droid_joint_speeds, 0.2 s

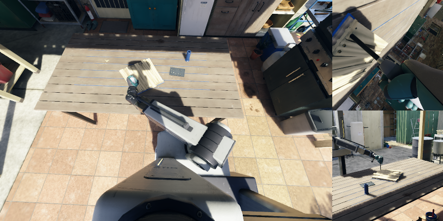R joints -54 67 78 -97 -44 18, 571 420 150, 88 -46 -14, 44 88 -17, 0, tips 36 65 102, 19 32 73, 5 29 74, -9 26 69, -20 27 69. Torso joints 690. Base. Camera 5 176 884, 37 1 -93, 3 -100 0

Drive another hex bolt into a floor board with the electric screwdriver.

[0.02, 0.00, -0.003, 0.00, 0.03, 0.01, 1.00, 0.000, 0.000, 0.000, 0.000, 0.000, 0.000, 0.000, 0.000, 0.000, 0.000, 0.000, 0.000, 0.000, 0.000, 0.000, 0.000, 0.000, 0.000, 0.00]
